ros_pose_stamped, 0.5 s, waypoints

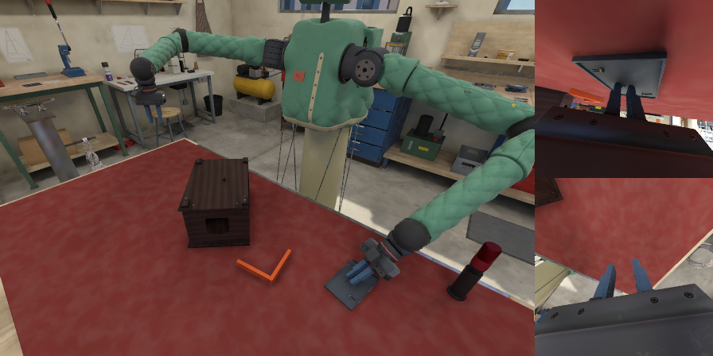R 675 -434 1043, 0 0 -100, 70 -71 0, 30. L 640 523 779, 58 -41 -71, 58 82 0, 11. Base. Camera 1141 603 1434, -63 -53 -56, -65 76 1
right_pose: {position: {x: 0.6754, y: -0.4338, z: 1.0427}, orientation: {x: -0.925, y: -0.381, z: 0.000, w: 0.000}}
right_gripper: {position: 0.0301}
left_pose: {position: {x: 0.6395, y: 0.5229, z: 0.7786}, orientation: {x: 0.279, y: 0.880, z: -0.118, w: 0.365}}
left_gripper: {position: 0.0111}
base: {forward: 0.0000, left: 0.0000, turn_left: 0.000}

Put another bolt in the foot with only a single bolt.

right_pose: {position: {x: 0.6753, y: -0.4338, z: 1.0428}, orientation: {x: -0.925, y: -0.381, z: 0.000, w: 0.000}}
left_pose: {position: {x: 0.6391, y: 0.5229, z: 0.7779}, orientation: {x: 0.279, y: 0.880, z: -0.118, w: 0.365}}
left_gripper: {position: 0.0001}
